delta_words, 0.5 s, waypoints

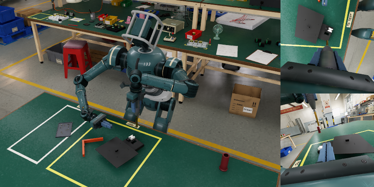R -198 1103 1370, 83 0 -56, -56 0 -83, 2. L -29 919 1302, 0 100 0, 63 0 78, 37. Base. Camera 1202, 0 53 85, 100 1 0

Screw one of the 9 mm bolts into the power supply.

R right 0 tipaway 0 close 2 L left 108 down 7 away 41 cw 1 close 37 B500500500
